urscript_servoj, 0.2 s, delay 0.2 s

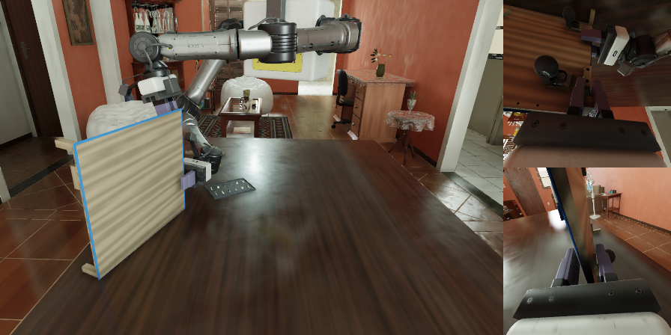R joints 39 15 -76 76 -58 -52 -76, 626 -19 101, 99 15 0, 15 -99 5, 30. L joints 87 -7 -91 47 81 -101 152, 617 -39 274, -4 26 -96, -99 -15 0, 13. Torso joints 380. Base. Camera 1181 548 466, -79 -47 -39, -52 86 1
servoj([0.6802, 0.2661, -1.3195, 1.3207, -1.0089, -0.9134, -1.3302]) # right
rq_move(173) # right
servoj([1.5127, -0.1154, -1.5872, 0.8269, 1.4089, -1.7698, 2.6537]) # left
rq_move(220) # left
set_torso([0.380])
set_base([0.000, 0.000, 0.0000])

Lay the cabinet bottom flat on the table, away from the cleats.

servoj([0.7072, 0.2369, -1.3111, 1.2460, -1.0124, -0.8769, -1.3012]) # right
servoj([1.5089, -0.1081, -1.5827, 0.8405, 1.4115, -1.7611, 2.6600]) # left
rq_move(255) # left
set_base([0.000, 0.000, 0.0001])
